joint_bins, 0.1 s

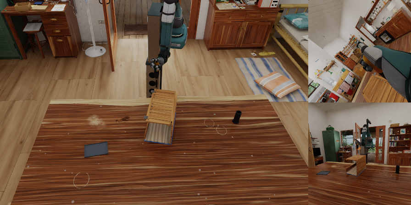R joints 97 37 133 -84 92, 22 -565 417, 50 -86 8, -87 -50 2, 0, tips 68 93 79, 21 41 78, 5 37 73. Torso joints 756. Base. Camera 158 -1765 1282, -11 72 -69, 99 15 1

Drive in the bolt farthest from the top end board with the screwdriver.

128 128 128 128 126 0 128 128 128 128 128 128 128 128 128 128 128 128 128
